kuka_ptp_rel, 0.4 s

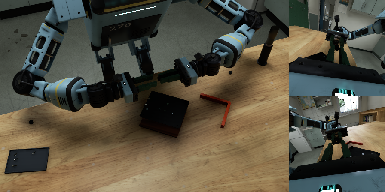R joints 65 45 -48 117 -52 37 -68, 429 -30 180, 0 100 -1, 100 0 1, 28. L joints 84 49 -73 117 -27 26 -89, 429 12 179, 0 -100 0, -100 0 0, 15. Torso joints 357. Camera 1156 -321 1022, -61 22 -77, 35 94 -1

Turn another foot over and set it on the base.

R: PTP_REL {A1 -4.85, A2 6.05, A3 5.39, A4 0.96, A5 4.65, A6 4.63, A7 -3.99}
L: PTP_REL {A1 2.06, A2 0.09, A3 -1.29, A4 -1.25, A5 -0.84, A6 0.73, A7 1.49}
L: GRIP(9.1)
